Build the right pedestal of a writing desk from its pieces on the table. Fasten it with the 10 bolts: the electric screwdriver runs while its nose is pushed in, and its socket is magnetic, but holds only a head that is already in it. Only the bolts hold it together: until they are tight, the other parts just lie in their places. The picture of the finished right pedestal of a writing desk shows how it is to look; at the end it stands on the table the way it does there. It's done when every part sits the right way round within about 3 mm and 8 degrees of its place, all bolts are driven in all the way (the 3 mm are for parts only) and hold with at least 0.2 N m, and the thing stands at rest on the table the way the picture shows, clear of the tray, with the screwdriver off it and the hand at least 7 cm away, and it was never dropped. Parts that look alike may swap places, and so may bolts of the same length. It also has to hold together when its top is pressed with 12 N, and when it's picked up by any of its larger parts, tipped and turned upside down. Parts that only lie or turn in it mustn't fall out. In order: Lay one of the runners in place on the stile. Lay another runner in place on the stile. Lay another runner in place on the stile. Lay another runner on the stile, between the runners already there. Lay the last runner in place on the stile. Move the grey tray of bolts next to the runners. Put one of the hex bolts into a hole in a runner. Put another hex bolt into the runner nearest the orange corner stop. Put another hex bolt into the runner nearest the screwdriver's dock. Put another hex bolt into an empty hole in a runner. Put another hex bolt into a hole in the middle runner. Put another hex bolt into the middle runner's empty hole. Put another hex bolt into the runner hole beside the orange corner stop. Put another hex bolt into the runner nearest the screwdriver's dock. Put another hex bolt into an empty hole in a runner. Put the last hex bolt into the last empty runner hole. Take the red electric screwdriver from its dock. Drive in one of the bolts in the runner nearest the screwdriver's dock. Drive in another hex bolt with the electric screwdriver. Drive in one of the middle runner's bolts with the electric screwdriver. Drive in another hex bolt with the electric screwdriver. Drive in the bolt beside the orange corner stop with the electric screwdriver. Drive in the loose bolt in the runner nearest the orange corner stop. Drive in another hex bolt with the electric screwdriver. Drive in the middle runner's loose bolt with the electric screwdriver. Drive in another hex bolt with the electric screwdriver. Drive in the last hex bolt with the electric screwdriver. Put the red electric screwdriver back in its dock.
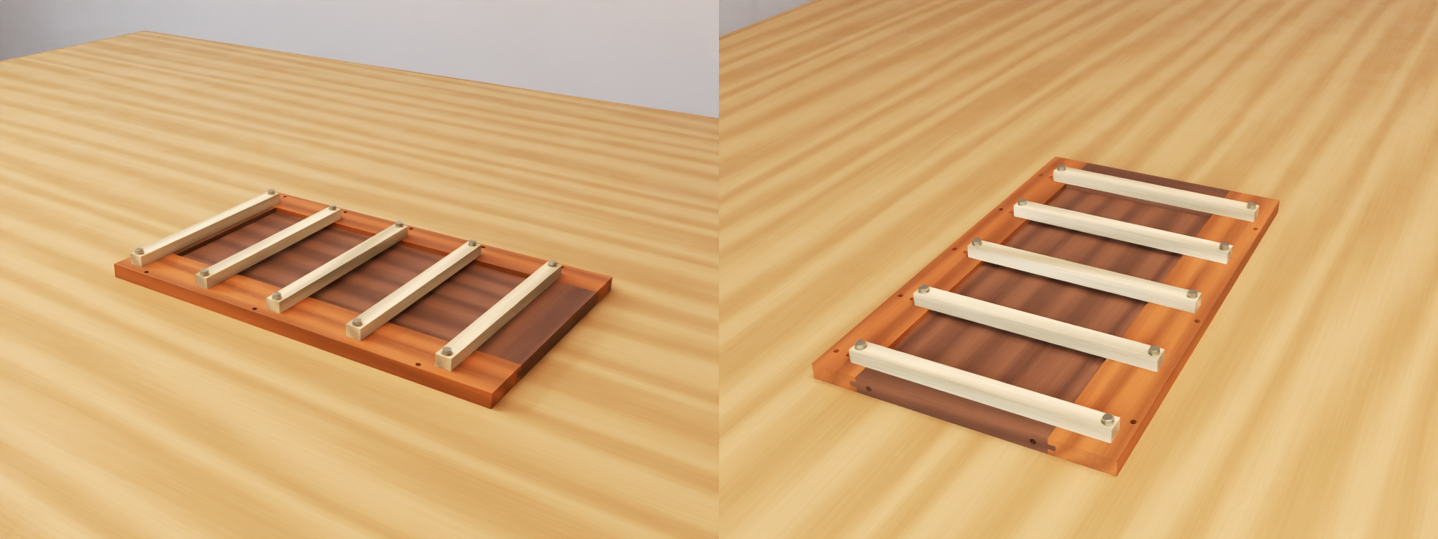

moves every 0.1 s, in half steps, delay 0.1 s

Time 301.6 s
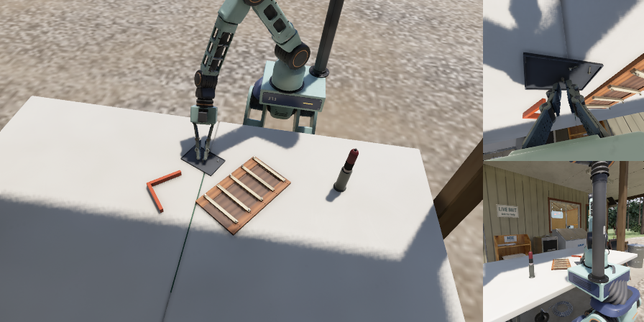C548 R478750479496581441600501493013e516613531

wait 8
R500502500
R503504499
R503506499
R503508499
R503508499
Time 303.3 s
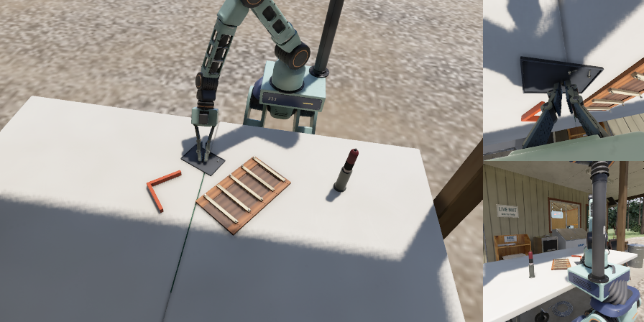C548 R479752479496581441600501494008e514614530

R500502500
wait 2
R500502500500500500503
R500502500500500500503
R500502500500500500503
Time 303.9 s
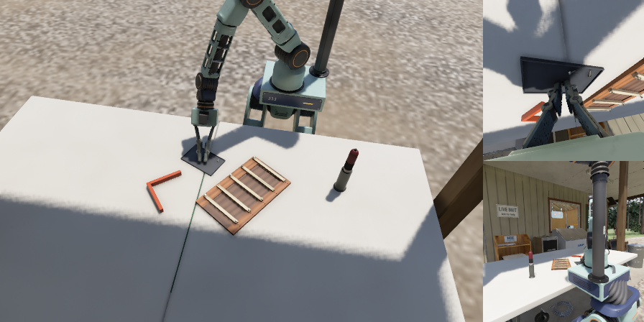C548 R479752479496581441600501494008e514615530

R500502500500500500495
hold
hold
hold
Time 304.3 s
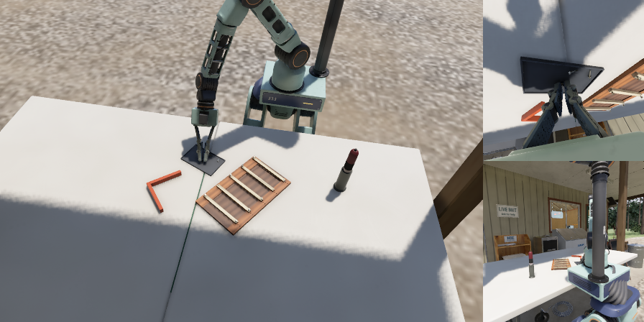C548 R479752479496581441600501494006e514615530

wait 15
R500500500
R500494500
R500484500
R503472499502500501500
R508464497504498500500
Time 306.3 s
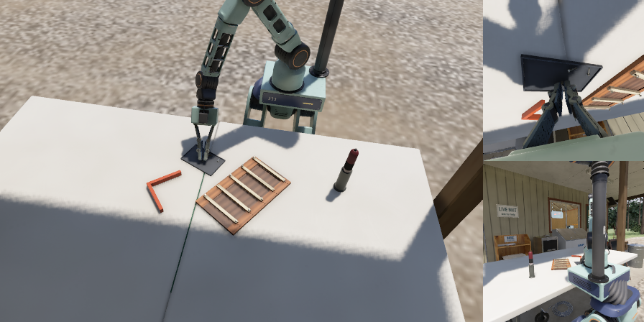C548 R479750479496581441600501494006e515614531

R520468493509494499500
R530476488515490499500
R541484484520486499500
R544490481524484499500
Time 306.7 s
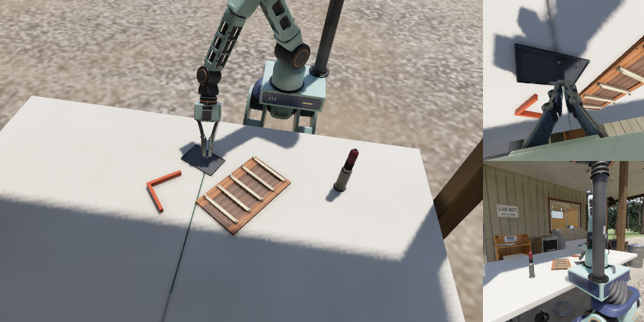C548 R484744477499586448600501499006e523608531

R548496482526484499500
R548498482526484499500
R553498480527484502500
R557500479531482503500
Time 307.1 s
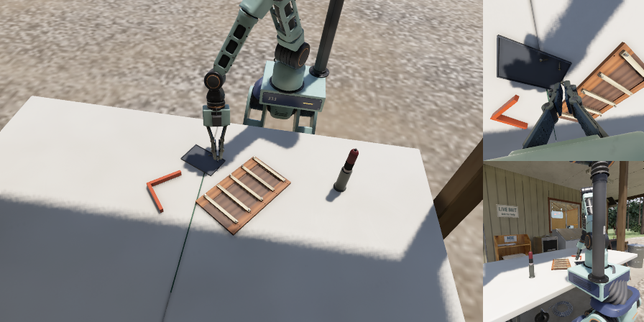C548 R495742473504594465599500511006e533606525

R563500477533480504500
R565502476536478506500
R572502474538476508500
R580502471541476511500
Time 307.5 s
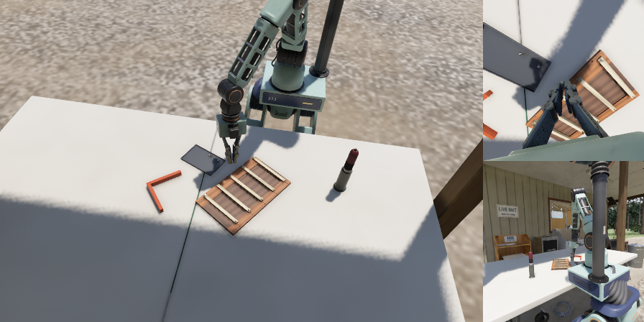C548 R508742468504599491596499527006e547608515

R590502468544474515500
R595502466547470518500
R597500465546470520500
R597498465545470522500
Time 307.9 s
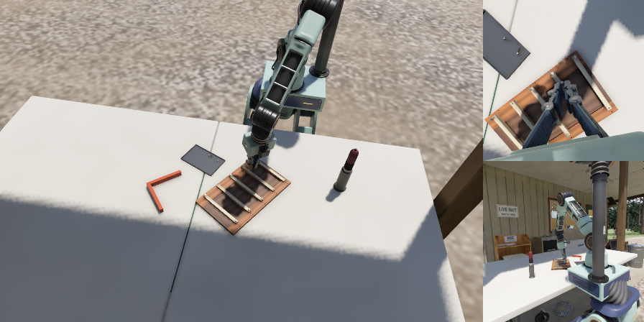C548 R527742461491597523589498546006e565615502

R597496465544470524500
R594498468539472526500
R587504469535474526500
R574510475532476523500
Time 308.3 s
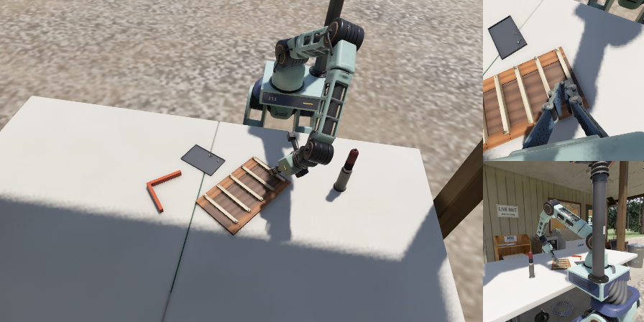C548 R548741454466582546578497563006e585630490

R557518481523482518500
R534522490513490510500
R515526495507496505500
R503524499
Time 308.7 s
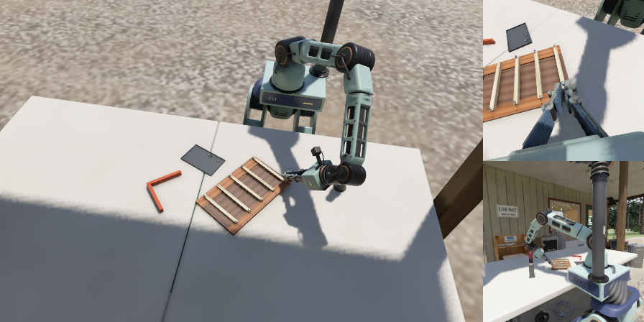C548 R558744450450569552570496571006e597646485

R500518500
R500510500
R500506500
hold
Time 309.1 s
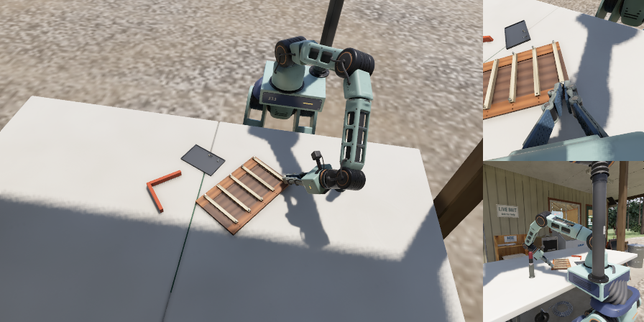C548 R558747450450569553570496571006e597649483

hold
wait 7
R498502499
hold
R498504499
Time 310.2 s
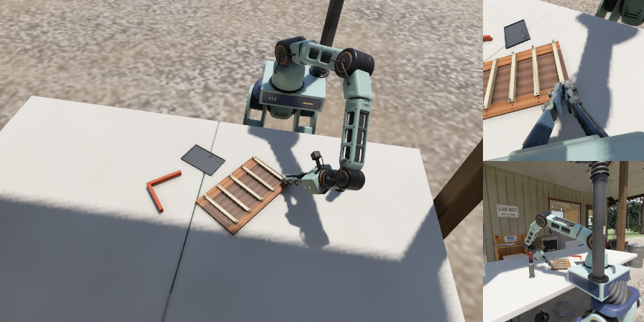C548 R558748450451569553570496571006e597650483

R500504500
R500506500
R501506498
hold
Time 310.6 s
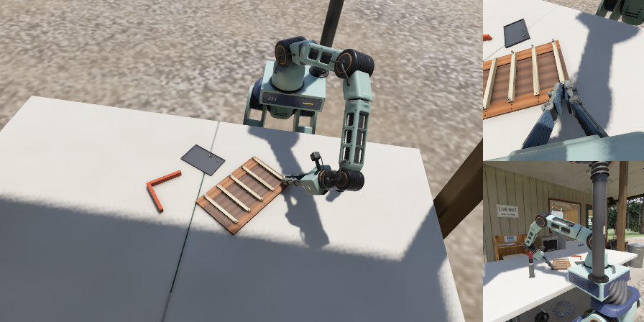C548 R558749450450569553570496571006e597650483

hold
R500500500
hold
hold
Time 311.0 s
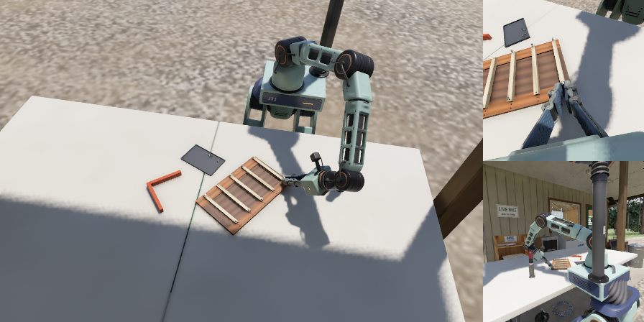C548 R558749450451569553570496571006e597651483

hold
hold
hold
hold
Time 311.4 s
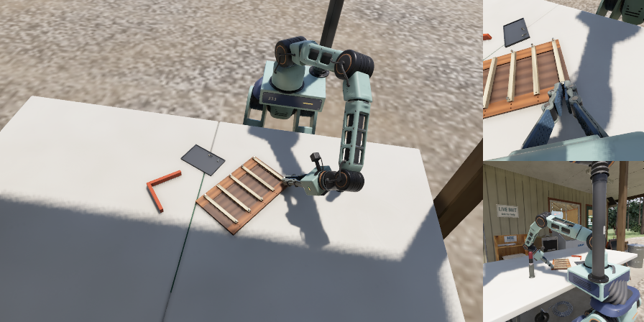C548 R558749450451569553570496571006e597651483

hold
hold
hold
hold
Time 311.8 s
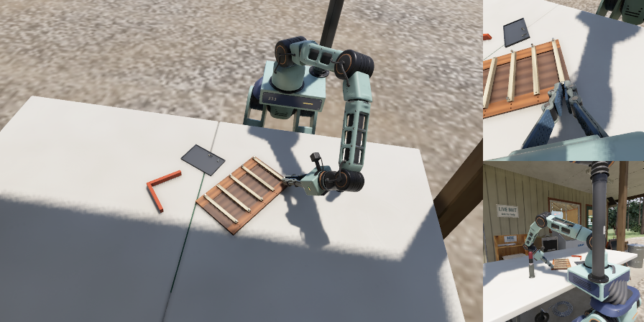C548 R558749450450569553570496571006e597651483

hold
hold
R502500501
R501500503
R501500503
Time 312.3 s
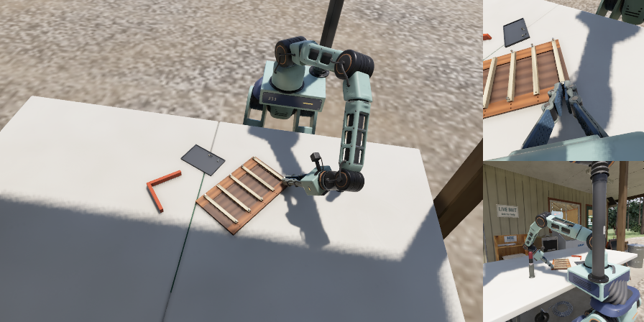C548 R558749450450569553570496571006e597651483

hold
hold
hold
hold
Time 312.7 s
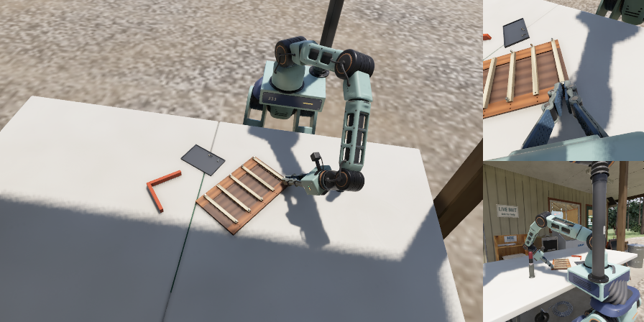C548 R558749450450569553570496571006e597650483

hold
hold
hold
hold
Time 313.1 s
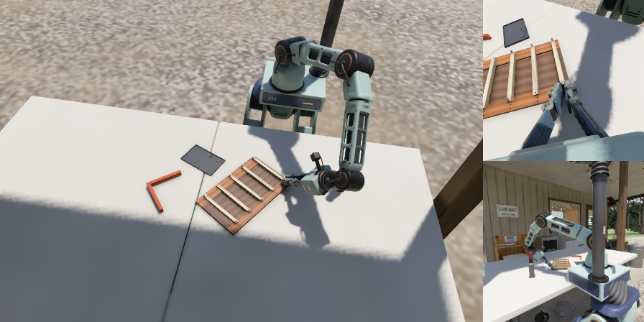C548 R558749450451569553570496571006e597650483

hold
hold
hold
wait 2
R500500500500500500505
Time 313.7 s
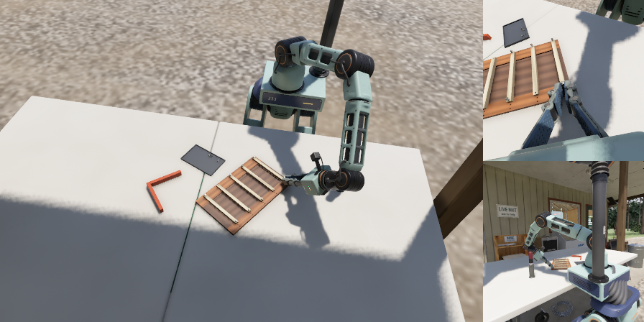C548 R558749450450569553570496571006e597650483

hold
hold
hold
hold
